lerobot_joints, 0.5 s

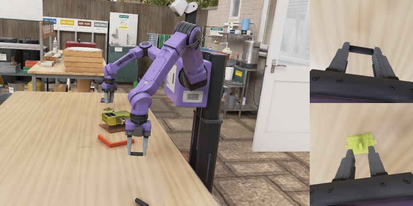R joints 126 61 37 111 -59 -77 -68, 463 -316 818, 0 1 -100, -78 -63 0, 30. L joints 158 32 -35 105 -6 -45 63, 372 545 848, 0 0 -100, -99 13 0, 49. Torso joints 675. Base. Camera 514 1579 1320, -18 -95 -25, -98 17 7
{"right_j1.pos": 126.2, "right_j2.pos": 60.9, "right_j3.pos": 36.6, "right_j4.pos": 110.9, "right_j5.pos": -58.8, "right_j6.pos": -76.8, "right_j7.pos": -67.8, "right_grip.pos": 32, "left_j1.pos": 158.0, "left_j2.pos": 32.3, "left_j3.pos": -35.3, "left_j4.pos": 105.4, "left_j5.pos": -5.9, "left_j6.pos": -45.1, "left_j7.pos": 63.0, "left_grip.pos": 52, "t1.pos": 674.6, "forward.pos": 0.0, "left.pos": 0.0, "turn_left.pos": 0.0}

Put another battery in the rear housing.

{"right_j1.pos": 126.1, "right_j2.pos": 61.0, "right_j3.pos": 36.6, "right_j4.pos": 110.9, "right_j5.pos": -58.8, "right_j6.pos": -76.8, "right_j7.pos": -67.9, "right_grip.pos": 32, "left_j1.pos": 155.7, "left_j2.pos": 34.0, "left_j3.pos": -19.7, "left_j4.pos": 104.7, "left_j5.pos": -17.5, "left_j6.pos": -50.0, "left_j7.pos": 44.5, "left_grip.pos": 47, "t1.pos": 674.8, "forward.pos": -0.1, "left.pos": 0.0, "turn_left.pos": 0.0}
